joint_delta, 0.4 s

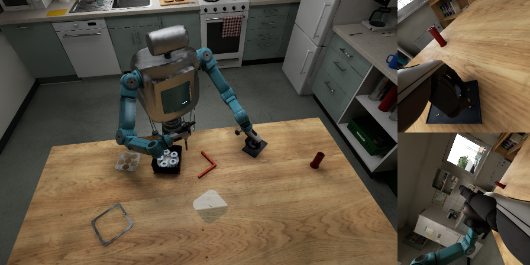R joints 41 29 -20 96 131 -69 37, 451 -90 1096, -63 72 30, 73 68 -8, 0, tips 67 95 79, 21 30 70, 5 31 60. L joints 44 18 -27 86 4 -86 67, 620 235 795, 7 -19 -98, -76 -65 7, 0, tips 18 -41 106, 19 -54 108, 7 -45 63. Torso joints 253. Base. Camera 1187 -458 1902, -58 34 -75, 53 85 -3

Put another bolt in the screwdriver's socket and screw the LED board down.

R501501500501499500500500t498501501i500501496m500503497 L478520510542526514479500t502484490i503516489m500500500 B500500500
